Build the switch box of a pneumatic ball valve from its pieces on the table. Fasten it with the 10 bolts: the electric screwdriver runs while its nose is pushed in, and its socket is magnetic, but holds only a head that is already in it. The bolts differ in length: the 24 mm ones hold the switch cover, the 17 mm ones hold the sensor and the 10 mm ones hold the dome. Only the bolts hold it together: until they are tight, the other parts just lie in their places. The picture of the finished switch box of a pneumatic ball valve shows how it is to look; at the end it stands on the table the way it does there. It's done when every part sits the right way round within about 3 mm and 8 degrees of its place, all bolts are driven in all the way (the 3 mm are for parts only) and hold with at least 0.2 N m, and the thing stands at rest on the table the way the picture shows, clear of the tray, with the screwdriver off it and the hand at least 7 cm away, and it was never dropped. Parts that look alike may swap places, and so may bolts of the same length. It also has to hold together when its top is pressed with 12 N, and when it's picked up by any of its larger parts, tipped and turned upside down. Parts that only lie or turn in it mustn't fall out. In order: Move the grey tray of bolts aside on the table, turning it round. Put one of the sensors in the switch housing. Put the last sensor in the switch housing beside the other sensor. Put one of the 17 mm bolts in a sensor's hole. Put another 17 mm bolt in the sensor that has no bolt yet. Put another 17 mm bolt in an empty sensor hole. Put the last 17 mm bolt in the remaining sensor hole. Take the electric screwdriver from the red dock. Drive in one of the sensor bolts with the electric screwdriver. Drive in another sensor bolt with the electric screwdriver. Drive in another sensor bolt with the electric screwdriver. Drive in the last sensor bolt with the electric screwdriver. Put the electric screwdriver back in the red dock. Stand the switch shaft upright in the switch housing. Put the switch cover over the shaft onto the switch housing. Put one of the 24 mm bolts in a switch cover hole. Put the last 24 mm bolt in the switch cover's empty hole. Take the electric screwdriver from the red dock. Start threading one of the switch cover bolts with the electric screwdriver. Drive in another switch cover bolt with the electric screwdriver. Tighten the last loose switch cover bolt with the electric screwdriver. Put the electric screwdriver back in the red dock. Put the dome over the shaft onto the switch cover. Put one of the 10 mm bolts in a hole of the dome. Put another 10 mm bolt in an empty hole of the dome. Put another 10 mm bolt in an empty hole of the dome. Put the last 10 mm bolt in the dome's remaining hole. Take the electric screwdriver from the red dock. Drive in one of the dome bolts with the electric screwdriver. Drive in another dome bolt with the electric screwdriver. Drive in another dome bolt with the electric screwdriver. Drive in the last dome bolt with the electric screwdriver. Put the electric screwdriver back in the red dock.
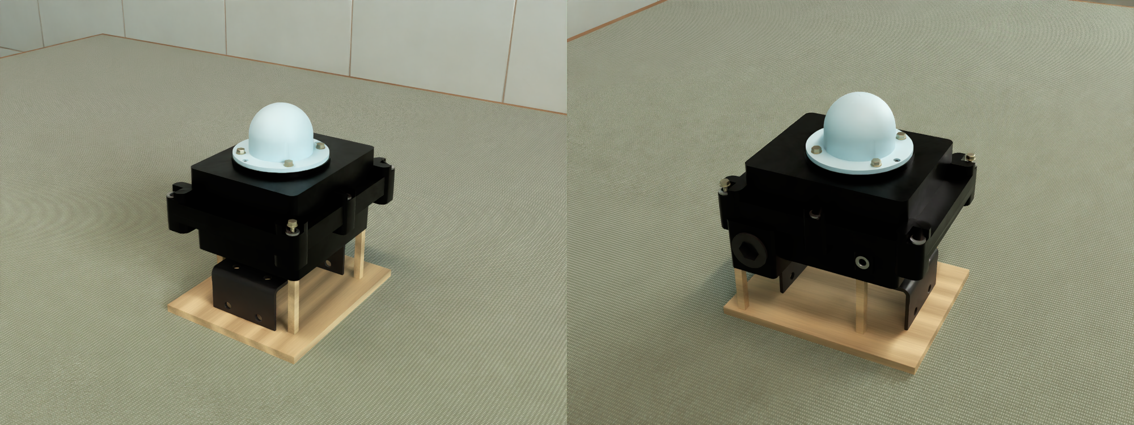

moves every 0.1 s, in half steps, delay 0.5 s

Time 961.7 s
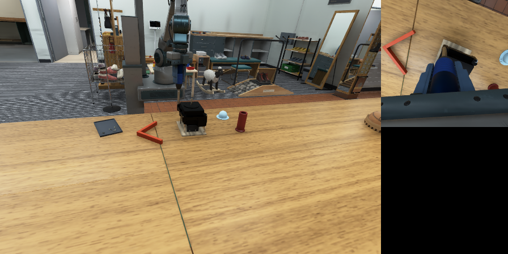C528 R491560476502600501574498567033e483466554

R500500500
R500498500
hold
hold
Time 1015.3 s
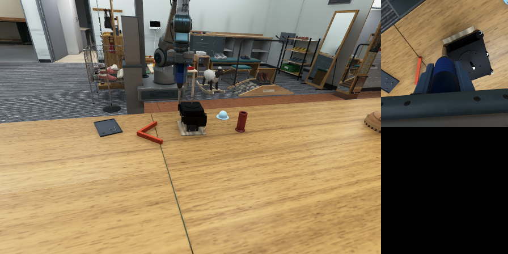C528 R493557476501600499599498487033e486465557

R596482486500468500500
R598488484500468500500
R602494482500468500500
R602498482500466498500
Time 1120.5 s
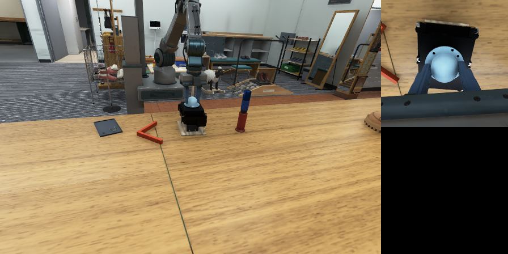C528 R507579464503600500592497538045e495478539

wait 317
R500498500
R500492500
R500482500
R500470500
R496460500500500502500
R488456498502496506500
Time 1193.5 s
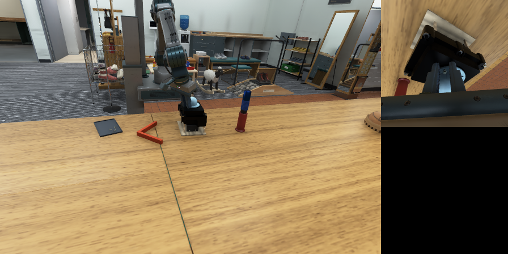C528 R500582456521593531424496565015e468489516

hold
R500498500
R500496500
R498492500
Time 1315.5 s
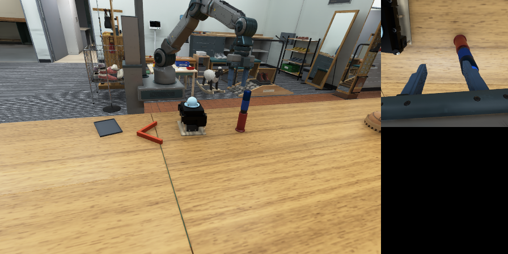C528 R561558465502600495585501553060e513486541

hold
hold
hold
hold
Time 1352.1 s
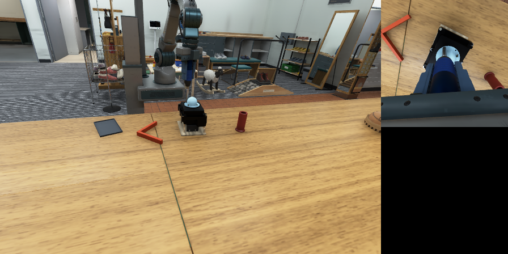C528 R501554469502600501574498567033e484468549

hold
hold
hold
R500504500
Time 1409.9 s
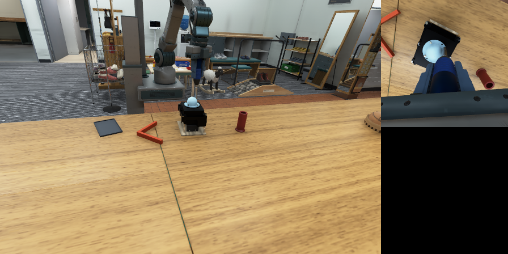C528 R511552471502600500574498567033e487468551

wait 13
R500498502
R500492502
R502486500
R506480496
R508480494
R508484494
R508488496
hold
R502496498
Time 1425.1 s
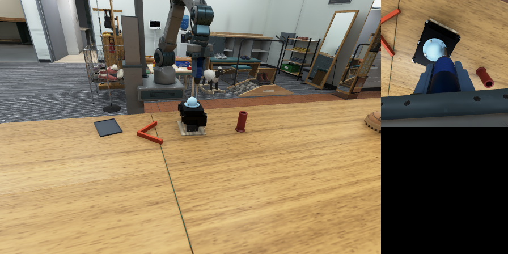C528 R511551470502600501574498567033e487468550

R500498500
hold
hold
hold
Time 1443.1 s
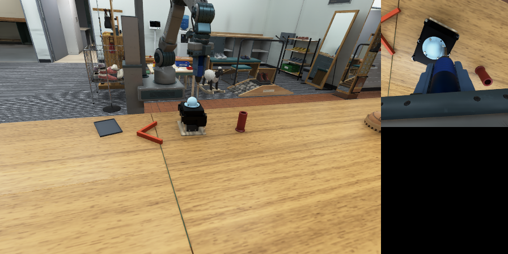C528 R512549470502600501574498567033e487468550

R500506500
R500504500
R500504500
R500504500
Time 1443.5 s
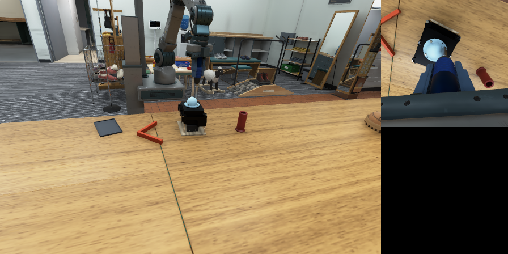C528 R511551470502600501574498567033e487468550

R500506502
R500508502
R500508502
hold
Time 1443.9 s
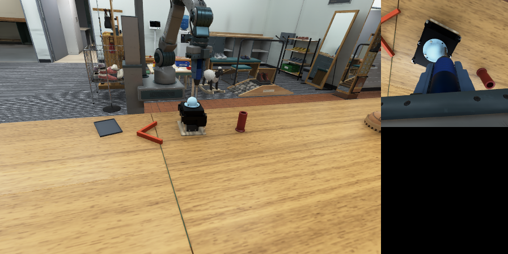C528 R511552470502600501574498567033e487468550

hold
R500506500
R500504500
R500502500
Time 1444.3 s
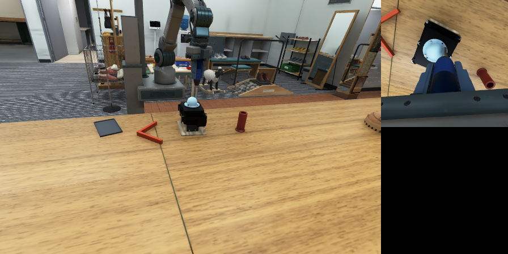C528 R511553470502600500574498567033e487468550

hold
R500498500
hold
R500500502
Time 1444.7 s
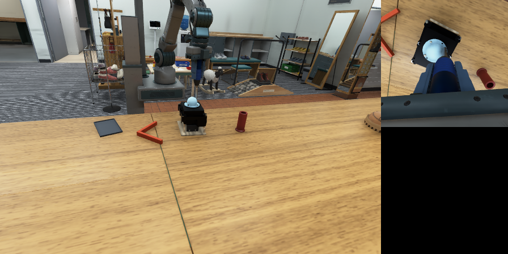C528 R511553470502600500574498567033e487468550

hold
hold
hold
hold
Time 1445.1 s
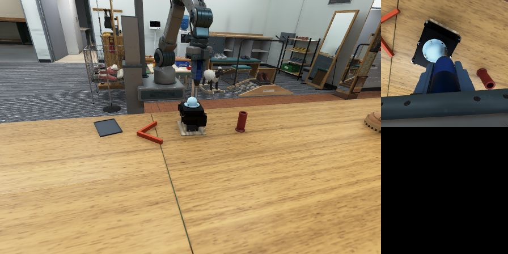C528 R511553470502600501574498567033e487468550

hold
hold
hold
hold
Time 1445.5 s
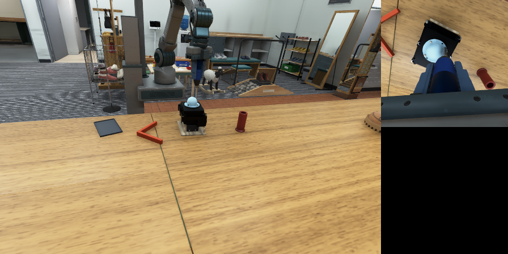C528 R511553471502600500574498567033e487468550

hold
hold
hold
hold
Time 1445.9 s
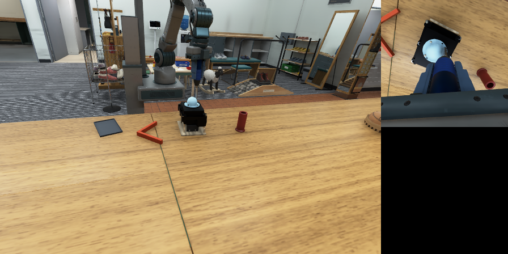C528 R511553471502600500574498567033e487468550

hold
hold
hold
hold
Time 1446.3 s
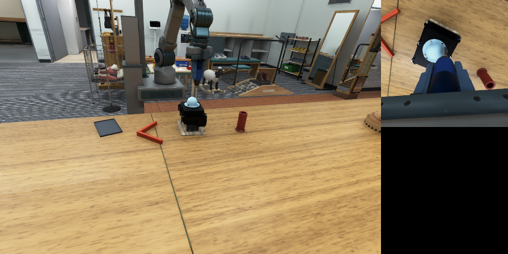C528 R511553471502600500574498567033e487468550

hold
hold
hold
hold
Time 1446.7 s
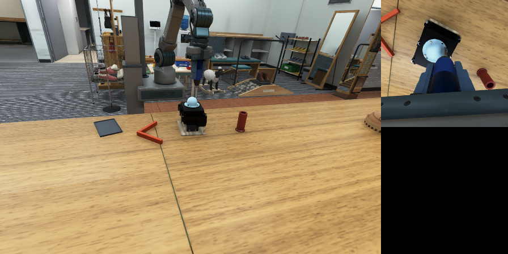C528 R511553471502600500574499567033e487468550

hold
R500502500
R500504500
R500506500
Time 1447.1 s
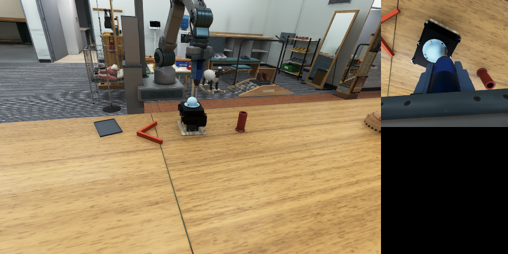C528 R511553471502600500574499567033e487468550

R500508500
hold
R500506500
hold
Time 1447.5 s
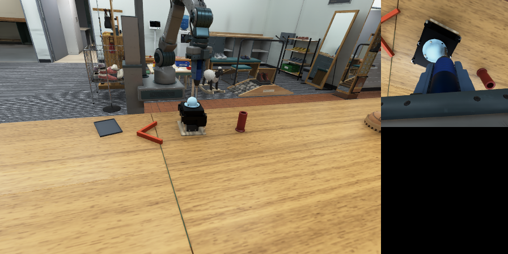C528 R511553471502600500574498567033e487468550

R500506500
hold
hold
R500506500
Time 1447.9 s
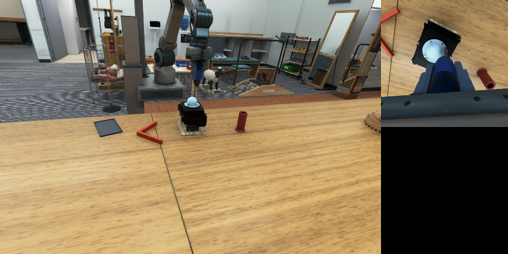C528 R511553471502600500574498567033e487468550

hold
R500506500
R500506500
hold
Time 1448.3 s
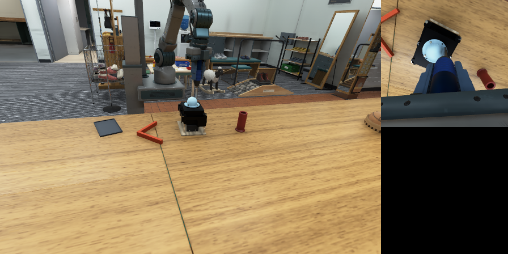C528 R511553470502600500574498567033e487468550

R500506500
hold
hold
hold
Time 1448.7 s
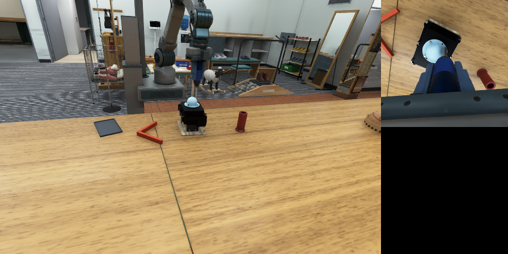C528 R511554470502600500574498567033e487468550

R500506500
hold
R500506502
hold
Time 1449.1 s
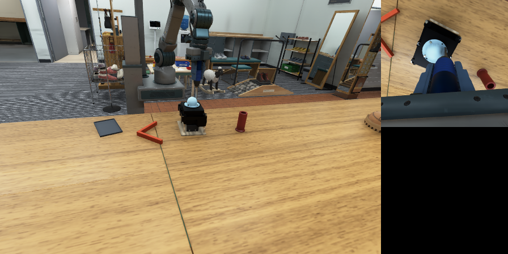C528 R511554470502600500574498567033e487468550

R500506500
hold
R500506500
hold
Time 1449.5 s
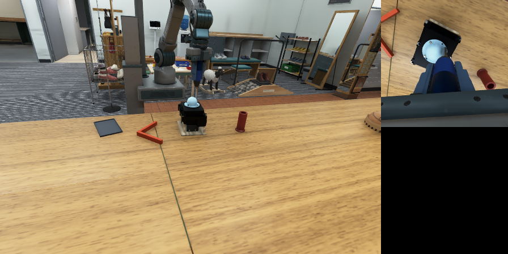C528 R511554471502600500574498567033e487468550

hold
R500506500
hold
hold
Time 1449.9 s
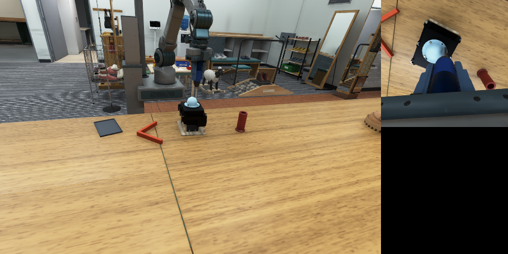C528 R511554471502600500574498567033e487469549

hold
hold
R500506502
hold
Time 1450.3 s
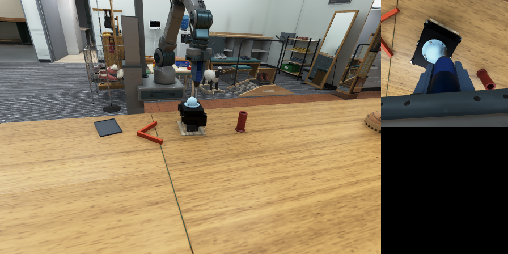C528 R511554470502600500574498567033e487469549

hold
R500508502
hold
R500510502
R500510500
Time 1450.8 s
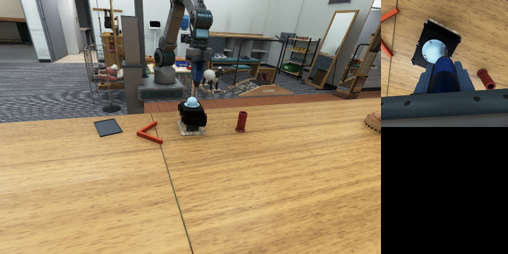C528 R511554471502600500574498567033e487468550

hold
R500498500500500500500
hold
hold
hold
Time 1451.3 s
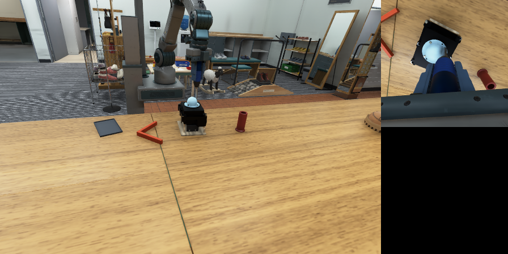C528 R511555471502600500574498567033e487468550

hold
hold
hold
R500502500
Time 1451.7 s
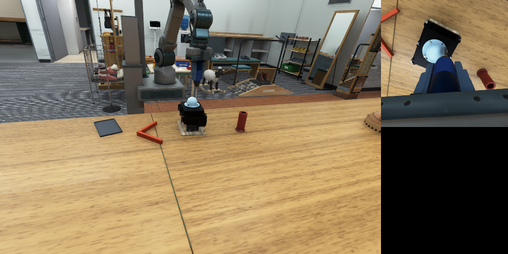C528 R511554471502600500574499567033e487468550

R500500500
hold
hold
hold
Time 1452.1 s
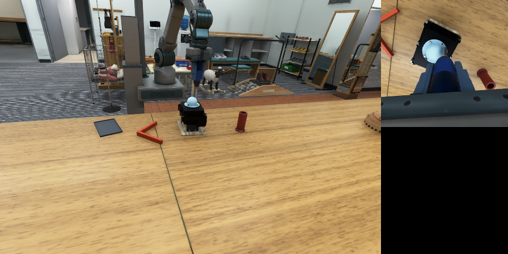C528 R511554471502600500574499567033e487468550

hold
hold
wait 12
R500506500
hold
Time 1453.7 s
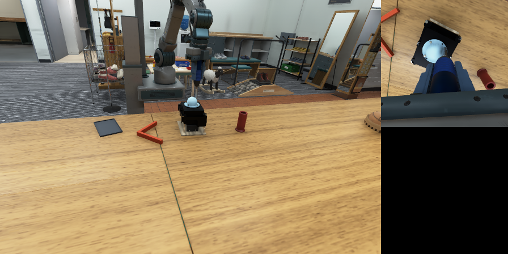C528 R511554471502600500574499567033e487468550

R500506500
R500506500
hold
R500508500
hold
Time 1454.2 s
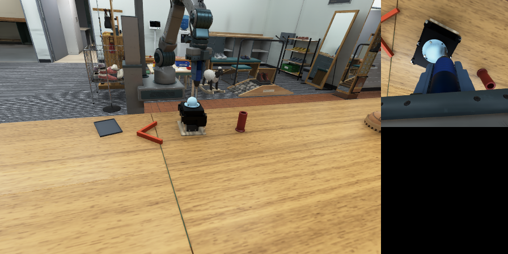C528 R511554471502600500574499567033e487468550

hold
hold
hold
hold
hold
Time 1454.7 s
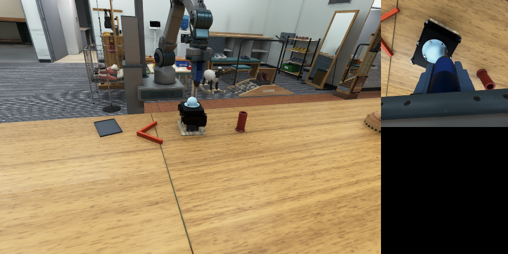C528 R511554471502600500574499568033e487468550

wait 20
R500504500
R500500500
R500492500
R500486502
R502476500
R502464496
R506466484
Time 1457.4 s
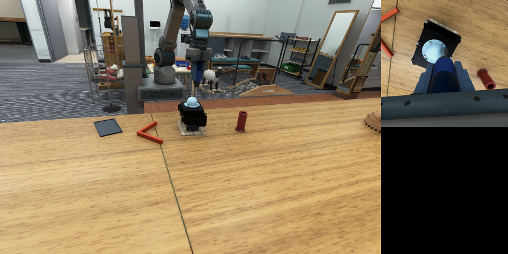C528 R511554471502600500574498567033e487468550

R509476470
R513490460502500500500
R513498456
R511504464
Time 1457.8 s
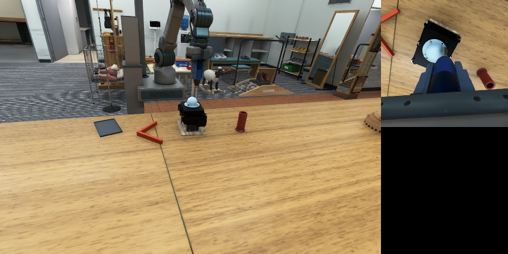C528 R512550470502600500574499567033e487468551

R507502474
R502500488
hold
hold
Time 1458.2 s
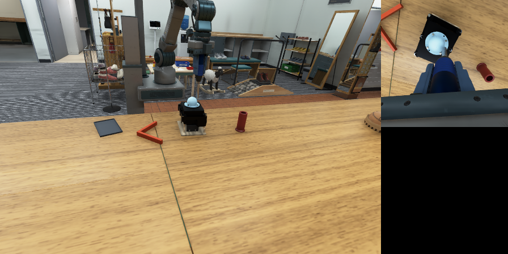C528 R514547463502600501574498567033e490472545

hold
hold
hold
hold
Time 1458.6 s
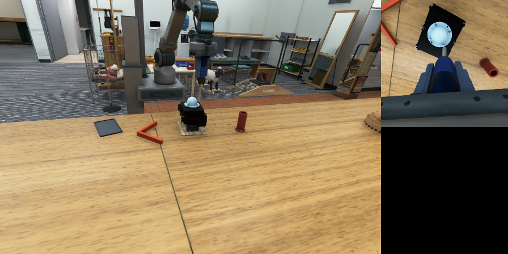C528 R515548460502600501574498567033e491474542

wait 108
R498500502
R498504502
R496506502
R494506500
R494508500
R496508502
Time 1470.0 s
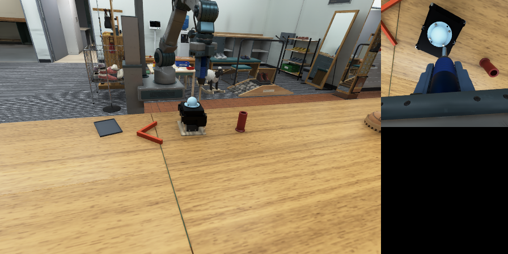C528 R515548460502600501574498567033e491474542

R498510504
R498508502
R498506500
R500504500
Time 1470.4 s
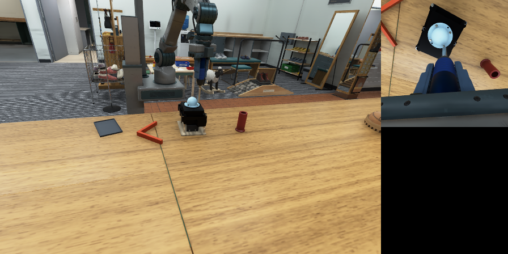C528 R514550460502600501574498567033e491474542

R500504502
R500504502
R498506502
hold
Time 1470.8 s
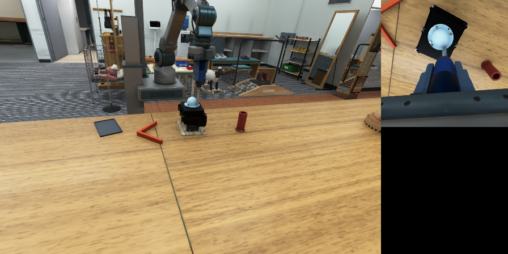C528 R513552460502600501574498567033e491474542

R498504502
R498506500
hold
hold
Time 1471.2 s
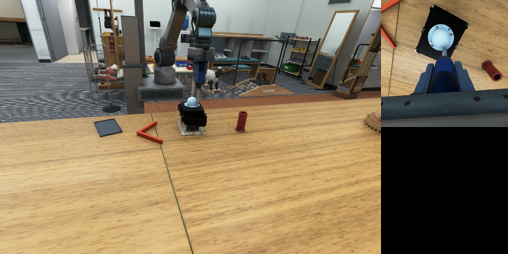C528 R513553460502600500574498567033e491474542

R500504502
R500502500
hold
R500500500
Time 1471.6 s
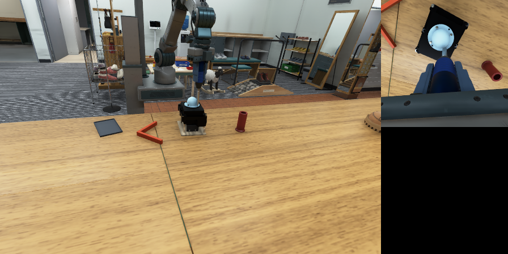C528 R513553460502600501574498567033e490474542

hold
hold
hold
R498502502
hold
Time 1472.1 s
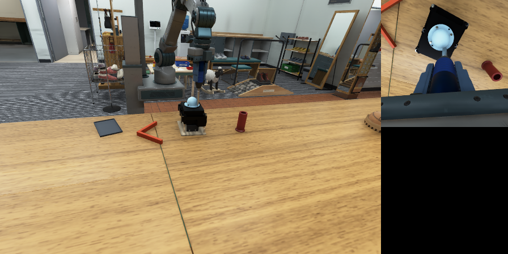C528 R513553460502600501574498567033e491474542

hold
hold
hold
hold
hold
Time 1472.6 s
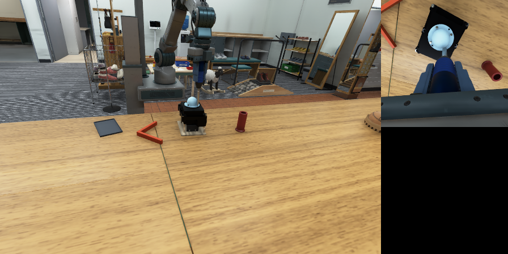C528 R513553460503600500574498567033e490473542

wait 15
R500504500
R500506500
hold
R498506502
R498506502
R500506500
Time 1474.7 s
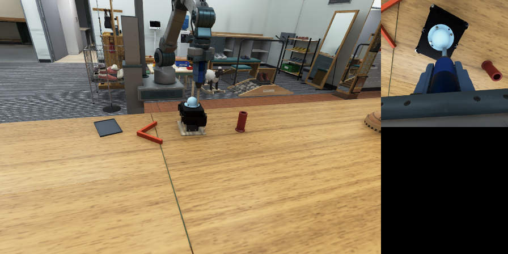C528 R513553460502600500574498567033e490473542

R500506500
hold
R500506500
R500506500
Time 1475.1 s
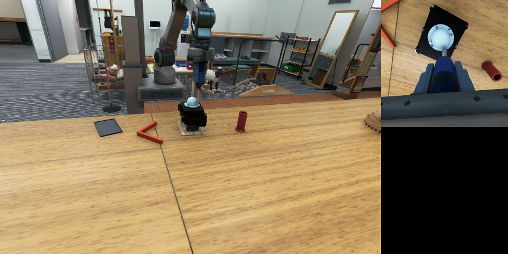C528 R513553461503600500574498567033e490473542

hold
hold
hold
R500506500
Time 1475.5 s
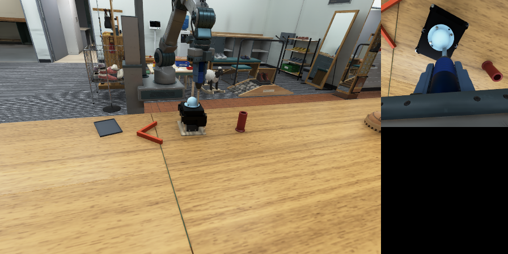C528 R513553460502600500574498567033e491473542

hold
R500508500
hold
hold
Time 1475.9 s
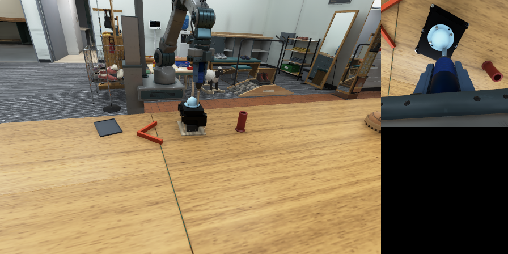C528 R513553460502600500574498567033e491474542

hold
hold
hold
hold
